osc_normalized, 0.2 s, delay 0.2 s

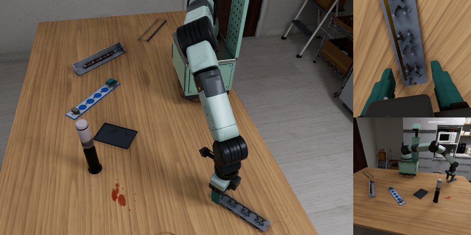R 84 571 37, -3 -3 -100, 77 64 -4, 53. Camera 345 1025 859, -17 -70 -70, -98 22 2

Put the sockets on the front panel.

[0.001, 0.000, -0.037, 0.000, 0.000, 0.000, -0.14]
